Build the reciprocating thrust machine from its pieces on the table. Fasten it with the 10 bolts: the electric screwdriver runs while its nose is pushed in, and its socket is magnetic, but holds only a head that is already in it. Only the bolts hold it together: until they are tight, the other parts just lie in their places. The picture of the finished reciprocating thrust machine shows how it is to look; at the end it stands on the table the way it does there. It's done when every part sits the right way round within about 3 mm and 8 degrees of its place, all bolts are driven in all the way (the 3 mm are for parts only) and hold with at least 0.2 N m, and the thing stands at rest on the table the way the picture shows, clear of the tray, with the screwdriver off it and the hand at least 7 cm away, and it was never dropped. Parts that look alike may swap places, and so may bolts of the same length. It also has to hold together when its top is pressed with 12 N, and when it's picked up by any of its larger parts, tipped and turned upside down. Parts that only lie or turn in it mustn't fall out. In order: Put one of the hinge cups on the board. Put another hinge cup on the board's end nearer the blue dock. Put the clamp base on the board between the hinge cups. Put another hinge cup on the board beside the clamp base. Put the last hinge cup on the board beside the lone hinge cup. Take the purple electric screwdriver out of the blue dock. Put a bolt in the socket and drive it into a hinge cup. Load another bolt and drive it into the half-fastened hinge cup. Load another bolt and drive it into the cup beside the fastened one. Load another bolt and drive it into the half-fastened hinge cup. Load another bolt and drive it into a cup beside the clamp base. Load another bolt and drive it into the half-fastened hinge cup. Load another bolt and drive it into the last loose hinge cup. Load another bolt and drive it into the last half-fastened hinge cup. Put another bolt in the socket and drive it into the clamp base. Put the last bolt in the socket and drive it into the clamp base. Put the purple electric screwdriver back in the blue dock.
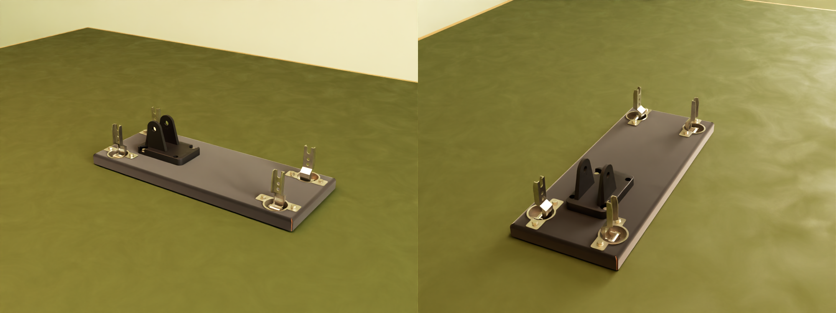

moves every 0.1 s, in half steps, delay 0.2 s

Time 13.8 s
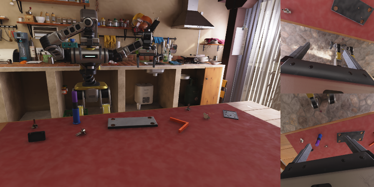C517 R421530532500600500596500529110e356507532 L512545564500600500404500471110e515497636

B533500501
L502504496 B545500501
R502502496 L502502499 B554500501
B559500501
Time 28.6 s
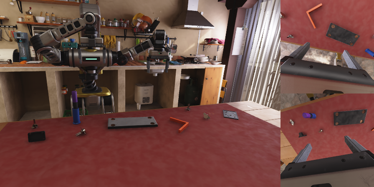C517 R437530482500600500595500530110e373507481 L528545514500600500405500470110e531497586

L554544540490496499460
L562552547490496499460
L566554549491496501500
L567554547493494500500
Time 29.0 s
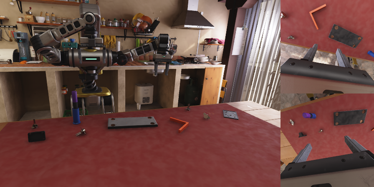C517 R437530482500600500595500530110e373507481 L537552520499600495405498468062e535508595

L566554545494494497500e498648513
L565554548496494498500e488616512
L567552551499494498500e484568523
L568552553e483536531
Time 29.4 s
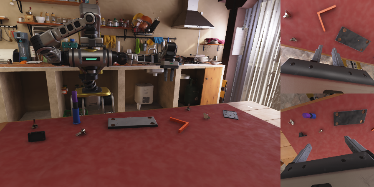C517 R437530482500600500595500530110e373507481 L551563530500599488406496465032e537538601

L567552556501496497500
L567552556502496496500e485528522
L569552555503496498500
L571554554506498499500
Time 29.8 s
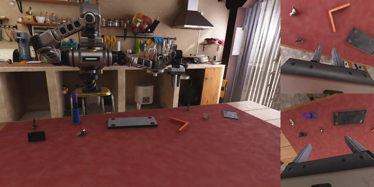C517 R437530482500600500595500530110e373507481 L565575541501599486408496462032e533550606

L571556554506498499500
L569554555509500499500
L566552554509500499500
L565552552510500501500
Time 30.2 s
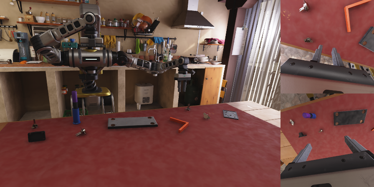C517 R437530482500600500595500530110e373507481 L582589554501599490408497460032e532552608

L564554550511502503500
L555552542510502501500
L540550532506500499500
L524542518
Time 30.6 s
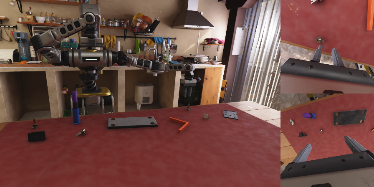C517 R437530482500600500595500530110e373507481 L594599564499600497408498461032e534548605

L512532505
L504518500
hold
hold
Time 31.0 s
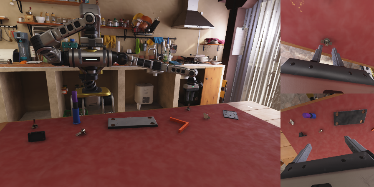C517 R437530482500600500595500530110e373507481 L600609568499600499408499461032e536547601

hold
hold
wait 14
L500504500
L501514502
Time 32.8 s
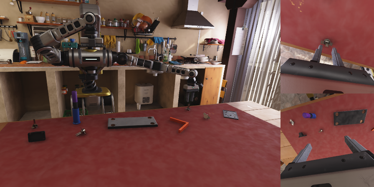C517 R437530482500600500595500530110e373507481 L600609568500600499408499461032e535548601

L500524504499498498500
L499528503
L498528501
L498528501
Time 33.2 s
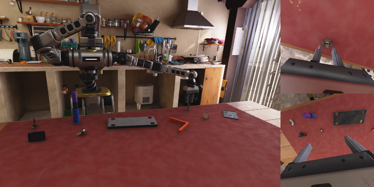C517 R437530482500600500595500530110e373507481 L600613569500600499408500460032e535549601

L501526502
L501524502
L501520497
L500510500501500497500
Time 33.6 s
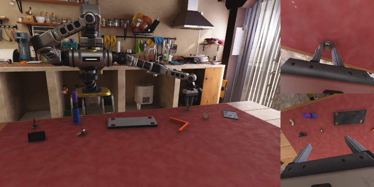C517 R437530482500600500595500530110e373507481 L600619569500600499408500460032e535552600

L500502500
L500500500500500500500
L501500497500500500468
L500500500
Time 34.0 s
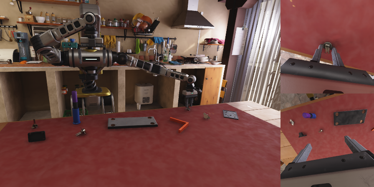C517 R437530482500600500595500530110e373507481 L600621569502600499408501460032e534554599

hold
hold
hold
hold
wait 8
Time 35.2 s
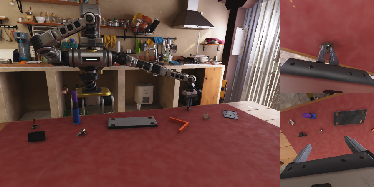C517 R437530482500600500595500530110e373507481 L600621569502600499408501460012e534554599

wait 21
R500502500500502500500 L500498500
R498514497502522499500e482486501 L500484500
R493530492502546499460e465472504 L499466498
R490540492502564496460e457468506 L499442498
R490546492504576495460 L495428496
R489548490505580497468e470504497 L479428480498502501500
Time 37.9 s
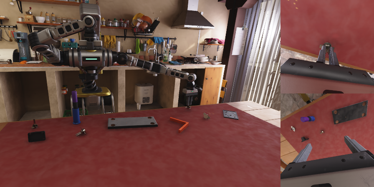C517 R436535481501600501600499507093e369504481 L600616569502600499408501460012e535551600

R491548489506578499500 L458442460497504502500
R491546489506578499500 L443464445498506501500
R490548487506580499500 L432486435498506501500
R488550488507578500500 L426496430496506500500
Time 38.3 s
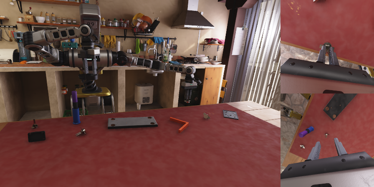C517 R434545479504600503587498450046e362503481 L594602563501600498407500462012e534546606

R489550490509578499500 L425498431496508500500
R491548489509580499500 L427496431496508500500
R491548489509580499500 L430496432496506500500
R491548489508578502500 L430498432496506500500
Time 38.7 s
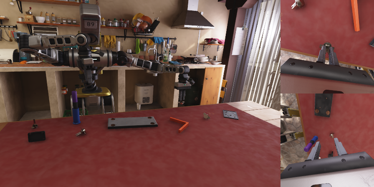C517 R432557476508600507536503407046e356508479 L576600546502600496405500468012e533551607

R489546490509576504500 L429502435496508500500e510478485
R490542492510570501500 L436502438496508500500
R492538493510564501500 L443500443496506500500
R492538493508560502500 L446498448496504500500e511484475
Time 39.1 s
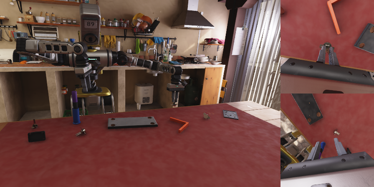C517 R430566474510599508487510401046e354511478 L562600534502600494404500472012e534548605

R493536492508558502500 L449500449497504502500
R493536492509556504500 L450502446497504502500
R493538492511562503500 L444500440496506500500
R492544491512570505500 L433500437496508498500
